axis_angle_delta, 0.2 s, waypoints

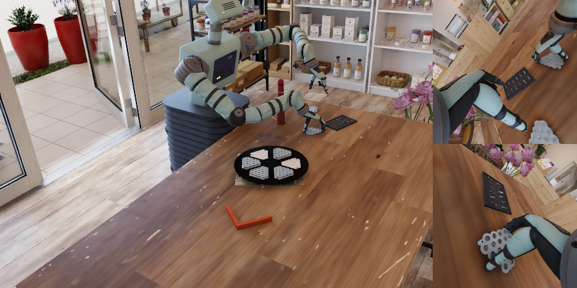R 566 90 11, 2 2 -100, 86 51 2, 72, tips 12 -5 105, 18 78 105, 3 81 105. L 504 262 146, 0 0 -100, -99 17 0, 61, tips 13 11 103, 13 -89 104, 5 -36 62. Base. Camera 1378 -1670 1007, -55 68 -48, 80 60 -7

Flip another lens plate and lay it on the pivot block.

right position: 0.0 0.0 -0.2; rotation: -0.36 0.93 -0.03 0.1; gripper: 7.2; thumb: 0.1 -0.1 0.0; index: 0.0 -0.2 0.1; middle: 0.0 0.0 0.0
left position: 0.0 0.0 0.0; thumb: 0.0 0.0 0.1; index: 0.0 0.0 0.0; middle: 0.0 0.0 0.0
base: 0.0 0.0 0.0
